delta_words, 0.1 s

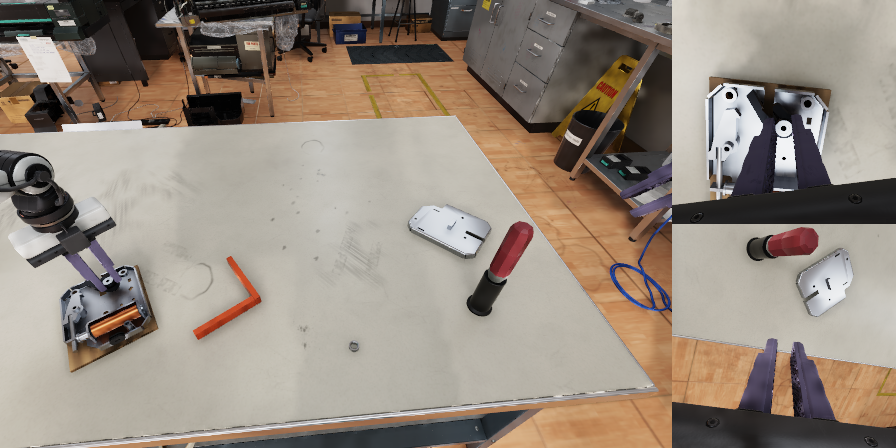R 416 291 340, -9 91 41, -24 -42 87, 16. L -456 536 384, 0 100 0, 65 0 76, 18. Base. Camera 1336, 0 70 71, 100 0 0

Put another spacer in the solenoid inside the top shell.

R right 0 L right 1 down 1 tipaway 0 open 15 B500500500
